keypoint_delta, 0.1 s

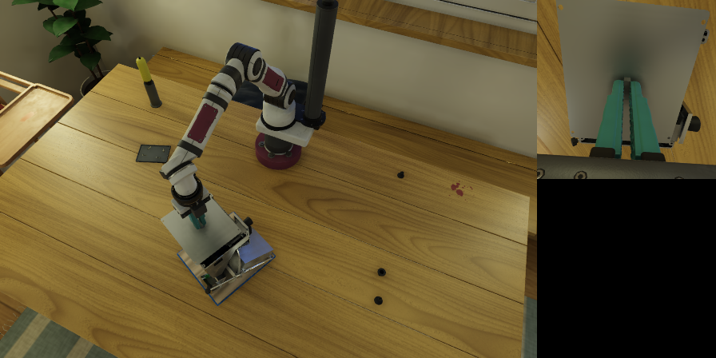R -186 847 430, 0 100 0, 76 0 65, 6. Camera 1054, 0 83 56, 100 1 0

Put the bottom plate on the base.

R512503496506500503496500495
